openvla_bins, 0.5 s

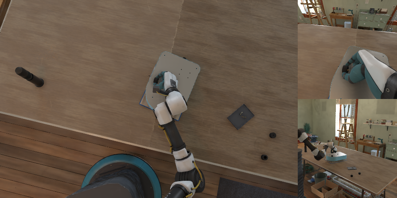R 38 -88 1192, -52 -4 86, 36 -91 18, 11, tips 15 28 124, 15 64 125, 7 45 64, -10 43 57, -22 42 51. Base. Camera 1259, 0 -19 -98

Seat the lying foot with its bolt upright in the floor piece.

123 125 127 103 193 115 0 128 128 128 129 127 128 128 128 128 127 128 127 128 128 128 128 128 128
